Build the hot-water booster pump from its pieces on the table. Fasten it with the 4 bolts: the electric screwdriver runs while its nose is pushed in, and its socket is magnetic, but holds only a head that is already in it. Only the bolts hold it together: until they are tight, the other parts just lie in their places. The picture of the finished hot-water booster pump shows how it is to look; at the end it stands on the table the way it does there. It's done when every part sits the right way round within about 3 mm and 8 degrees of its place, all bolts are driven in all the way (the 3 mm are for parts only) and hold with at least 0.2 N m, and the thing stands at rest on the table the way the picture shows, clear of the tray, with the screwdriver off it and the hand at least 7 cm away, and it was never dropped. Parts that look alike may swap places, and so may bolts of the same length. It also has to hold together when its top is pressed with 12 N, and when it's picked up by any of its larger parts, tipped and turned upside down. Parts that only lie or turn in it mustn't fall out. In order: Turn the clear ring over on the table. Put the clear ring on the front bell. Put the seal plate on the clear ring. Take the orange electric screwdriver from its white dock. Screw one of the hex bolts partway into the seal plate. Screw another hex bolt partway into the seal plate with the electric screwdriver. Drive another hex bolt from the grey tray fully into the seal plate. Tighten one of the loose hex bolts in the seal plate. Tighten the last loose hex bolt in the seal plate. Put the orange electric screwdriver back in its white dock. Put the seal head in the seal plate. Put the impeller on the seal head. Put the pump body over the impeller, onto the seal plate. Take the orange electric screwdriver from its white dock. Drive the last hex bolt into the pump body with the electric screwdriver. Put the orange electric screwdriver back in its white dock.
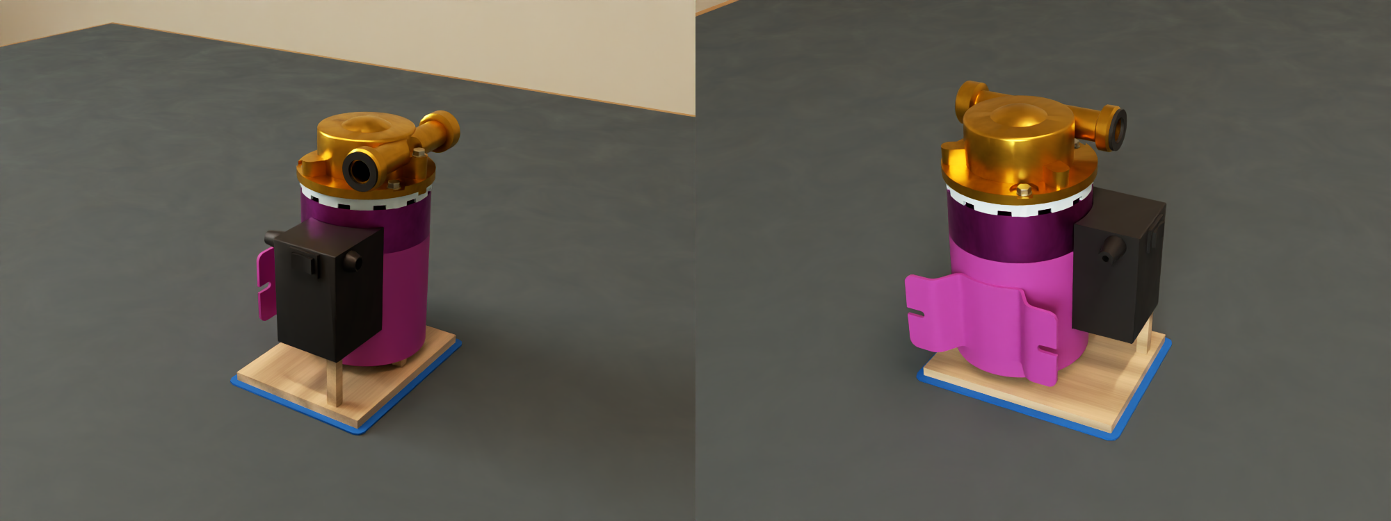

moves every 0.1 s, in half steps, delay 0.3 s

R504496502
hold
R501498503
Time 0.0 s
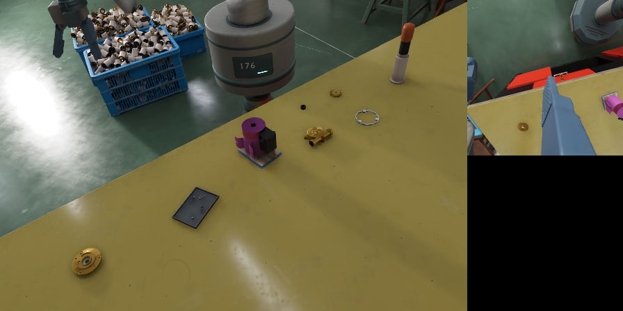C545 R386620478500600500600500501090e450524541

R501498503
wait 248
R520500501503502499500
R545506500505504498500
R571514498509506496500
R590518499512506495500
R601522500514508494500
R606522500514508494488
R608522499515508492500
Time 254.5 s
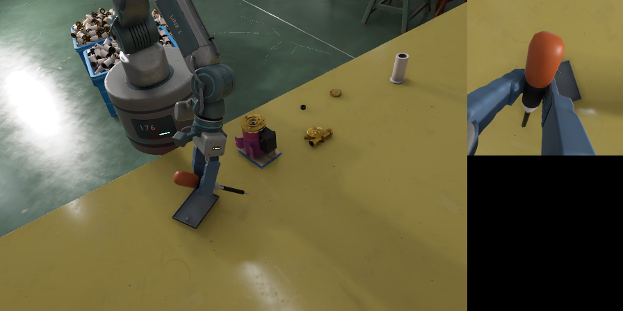C545 R459664392470589465452518586028e437546475

R559436555487492525500
R555436560486492527500
R549436566488494528500
R546440573488494528500
R538444578487494525500
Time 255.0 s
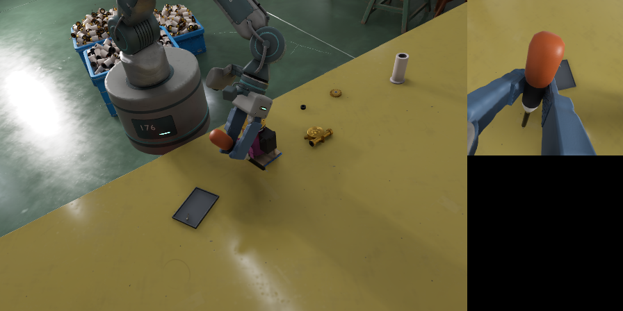C545 R478648404454575453442515580028e449545486

R529448584487492525500
R517450590486494527500
R511454593486494527500
R509460592489494526500
R505468586490494524500
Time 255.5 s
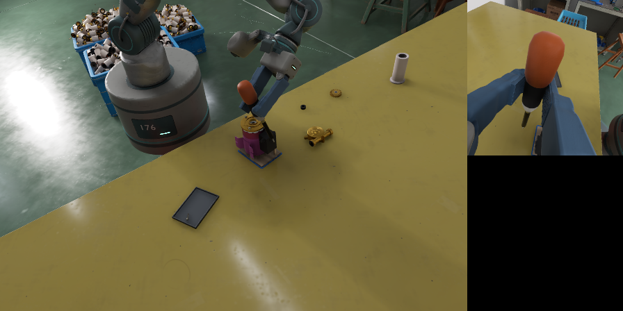C545 R490633423441556441434509575028e457545498

R504480572490496520500
R500500543
R498516517500502504500
R496514503
R497504501500500500500
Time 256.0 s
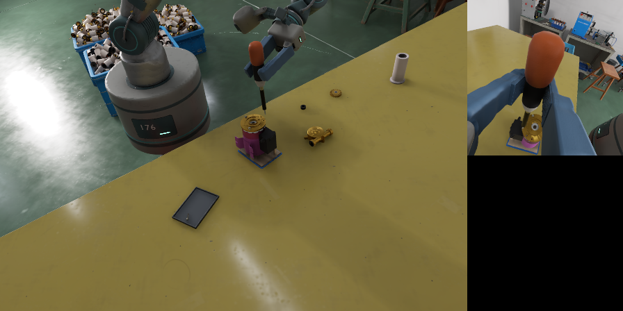C545 R492624446435535432428502569028e461545510

hold
hold
hold
hold
hold
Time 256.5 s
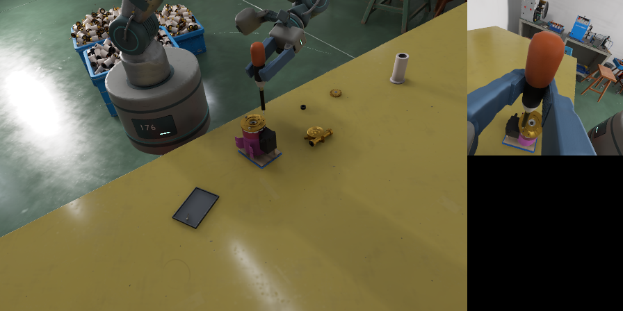C545 R492627448434533432428501570028e463546511

hold
R498504504
R495512504
R495518504
R495516504
R495510504
hold
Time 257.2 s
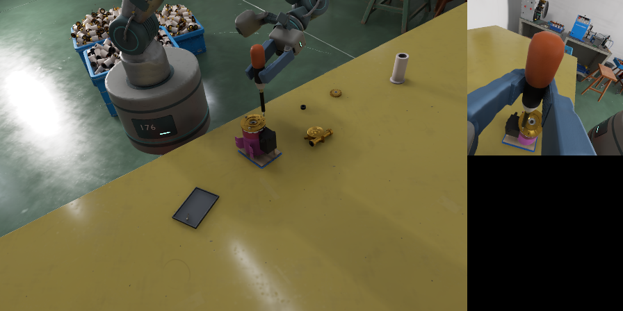C545 R492629448434533432428501570028e464547511

hold
hold
hold
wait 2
R499498502
hold
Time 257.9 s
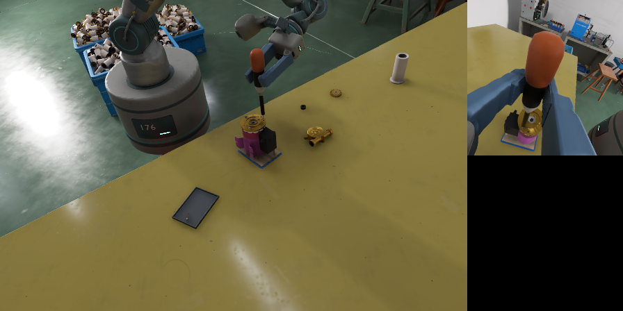C545 R492631449434533432428501570028e465548510

R499500502
hold
R497500501
hold
R498500504
hold
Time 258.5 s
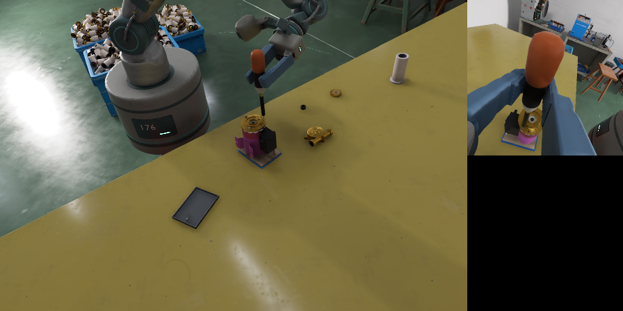C545 R492632448434533432428501570028e465548510

R499498502
R497498501
R497500501
hold
R499500502
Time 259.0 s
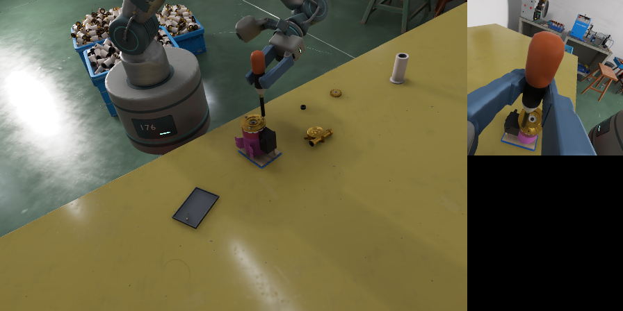C545 R492633448434533432428500570028e466548510

R499500502
R499500502
R499500502
R498500504
R498500504
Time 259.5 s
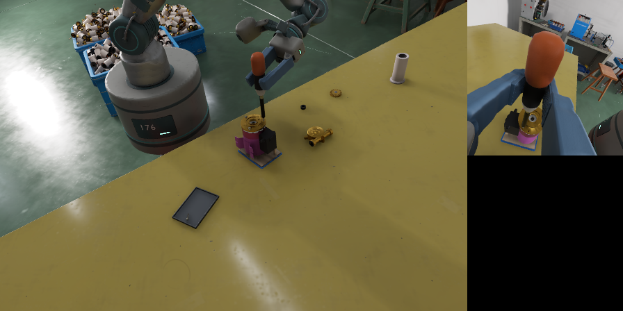C545 R492634448434533432428500570028e466549510

R498500504
R499500502
R499500502
R499500502
R497500501
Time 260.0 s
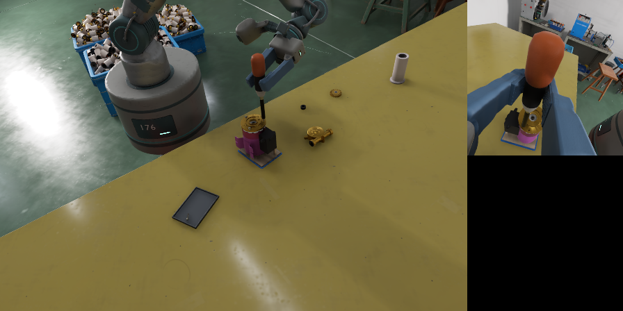C545 R492635448434533432428501570028e466549510

R499496502
hold
hold
R496496503
hold
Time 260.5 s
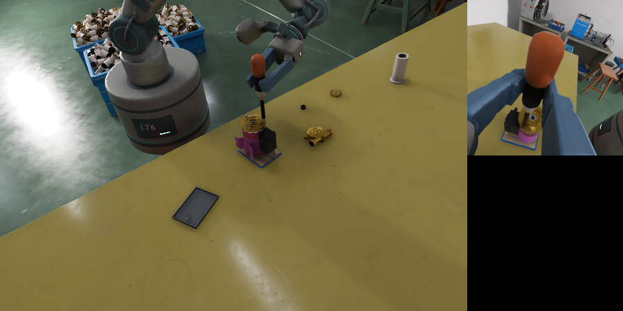C545 R492635448434533432428500570028e467550510

hold
hold
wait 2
R499500502
R499502502
R497506501
